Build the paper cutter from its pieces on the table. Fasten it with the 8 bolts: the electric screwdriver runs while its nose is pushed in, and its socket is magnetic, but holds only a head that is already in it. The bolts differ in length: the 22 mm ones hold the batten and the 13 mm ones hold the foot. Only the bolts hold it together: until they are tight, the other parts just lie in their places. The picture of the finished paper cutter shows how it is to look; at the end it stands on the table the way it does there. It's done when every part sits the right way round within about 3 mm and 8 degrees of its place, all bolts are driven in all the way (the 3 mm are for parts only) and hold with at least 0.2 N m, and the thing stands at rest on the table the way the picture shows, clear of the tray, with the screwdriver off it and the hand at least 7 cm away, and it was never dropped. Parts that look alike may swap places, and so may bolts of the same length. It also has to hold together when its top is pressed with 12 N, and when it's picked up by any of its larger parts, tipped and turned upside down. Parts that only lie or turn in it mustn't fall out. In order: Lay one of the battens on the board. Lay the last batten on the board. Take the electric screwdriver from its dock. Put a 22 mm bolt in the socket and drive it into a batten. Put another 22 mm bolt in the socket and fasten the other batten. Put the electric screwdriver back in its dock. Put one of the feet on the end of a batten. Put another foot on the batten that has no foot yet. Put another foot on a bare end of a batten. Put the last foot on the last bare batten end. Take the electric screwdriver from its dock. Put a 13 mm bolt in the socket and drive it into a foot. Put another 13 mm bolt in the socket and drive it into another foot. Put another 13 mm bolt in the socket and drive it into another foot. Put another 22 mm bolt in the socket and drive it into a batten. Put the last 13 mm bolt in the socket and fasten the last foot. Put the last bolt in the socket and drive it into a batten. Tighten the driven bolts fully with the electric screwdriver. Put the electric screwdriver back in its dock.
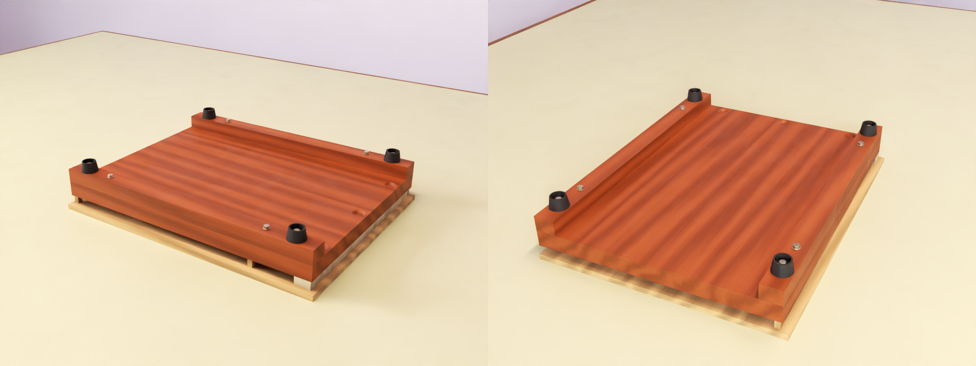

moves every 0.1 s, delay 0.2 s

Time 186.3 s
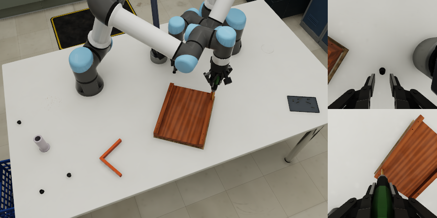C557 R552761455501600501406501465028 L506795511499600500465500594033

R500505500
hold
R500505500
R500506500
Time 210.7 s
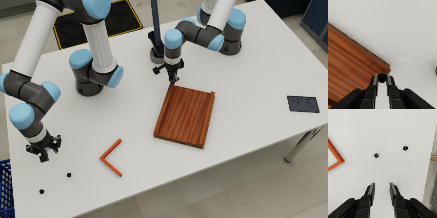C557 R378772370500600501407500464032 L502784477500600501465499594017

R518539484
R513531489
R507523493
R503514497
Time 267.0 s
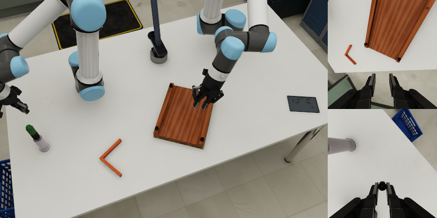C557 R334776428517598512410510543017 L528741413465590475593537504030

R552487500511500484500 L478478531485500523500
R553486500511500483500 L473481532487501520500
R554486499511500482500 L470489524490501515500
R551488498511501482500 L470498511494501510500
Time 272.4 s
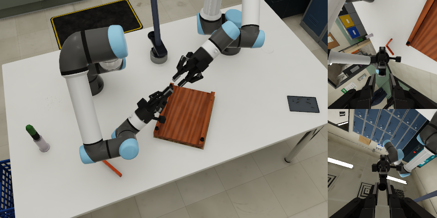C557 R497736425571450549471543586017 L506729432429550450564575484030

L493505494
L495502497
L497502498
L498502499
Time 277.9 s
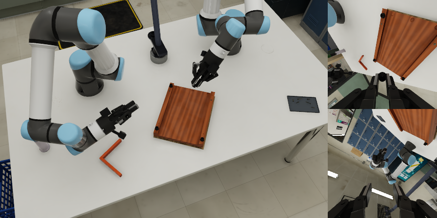C557 R459744412581485556463561570048 L529751447455584470588548501016

R453499493477498517500 L530533518514500479500
R452499494476496517500 L529537518512500481500
R453500494476495517500 L528539518510500484500
R454500493477495518500 L522537515507500489500
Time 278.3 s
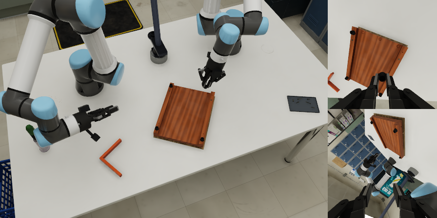C557 R438745408580523555448570548048 L543765456483598489598518508016

R454499492478494518500 L515530510503500494500
R453497492478493519500 L508522506501500497500
R453497493478492519500 L503515502
R455498494479491519500 L500507501
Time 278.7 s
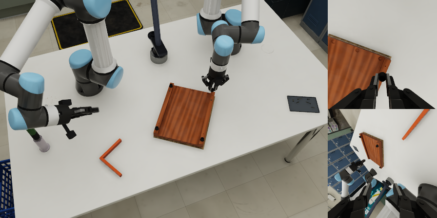C557 R417745405567559546428567520048 L552781462499600500600501509016

R455498494481491520500 L500502500
R454498493482491519500
R452497492483491519500
R449497492485491518500
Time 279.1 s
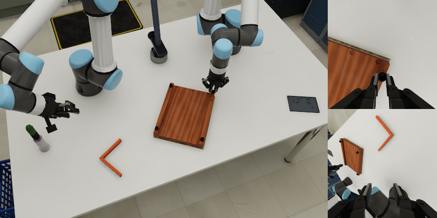C557 R397744402543585530412547492048 L553785463500600500600501509016

R447498492486492517500
R447501491488493516500
R449503490490493515500
R454507492493495511500
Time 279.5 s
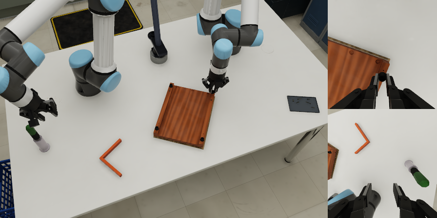C557 R375743398517598511406520473048 L553785463499600500600501509016

R463509495496497507500
R476509497
R489508499499499502500
R497505500
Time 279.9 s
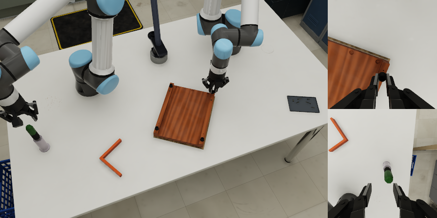C557 R355746394502600502406503465048 L553785463499600500600501509016

R499502501
R500500500
hold
hold
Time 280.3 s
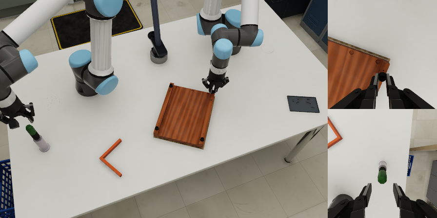C557 R352748394501600501407501464048 L553785463500600500600500509016

hold
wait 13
L501503501
L502510501
L502513501
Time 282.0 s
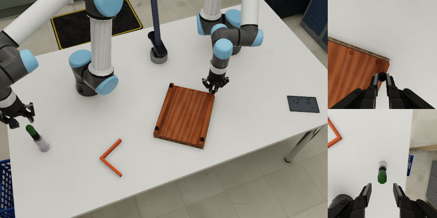C557 R352748394501600501407501464048 L553785463499600500600501509016

L501511501
L500506500
L500504500
L500503500
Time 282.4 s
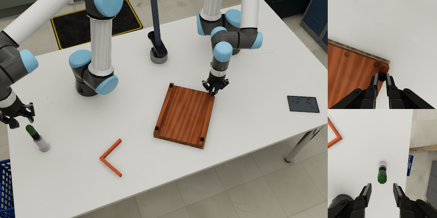C557 R352748394501600501407501464048 L554790463499600500600501509016

hold
hold
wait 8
L500500500500500500515
L500500500500500500507
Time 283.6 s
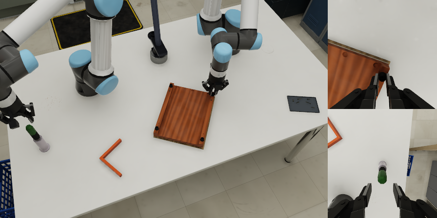C557 R352748394501600501407501464048 L554791463499600500600501509016

hold
hold
hold
hold
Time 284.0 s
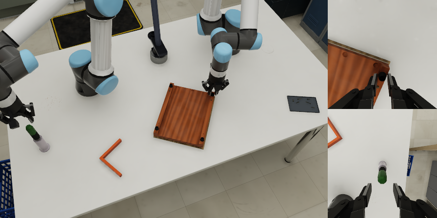C557 R352748394501600501407501464048 L554791463499600500600501509023

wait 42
R500504500
R500515500
R500525501
R500528501
R500527501
R500527500
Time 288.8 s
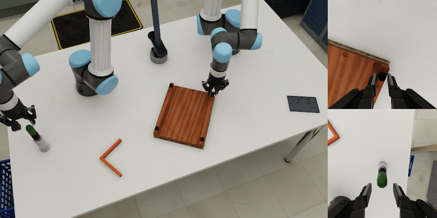C557 R352754394501600501407501464048 L554791463499600500600501509023

R500525500
R500520501
R500515500
R500510500
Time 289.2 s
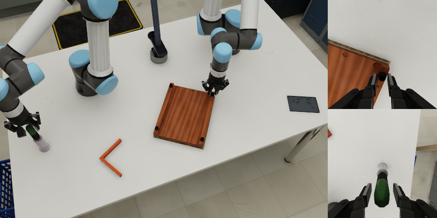C557 R352766394501600501407501464048 L554791463499600500600501509023

R500507500
R500505500
R501503500500500501460
R500501500500500501460
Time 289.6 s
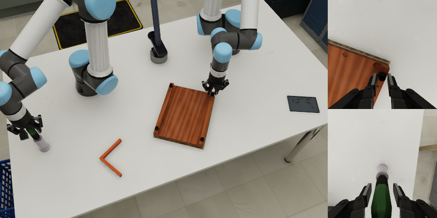C557 R352771394501600501407501464048 L554791463499600500600501509023

R500500500500500500460
hold
hold
hold
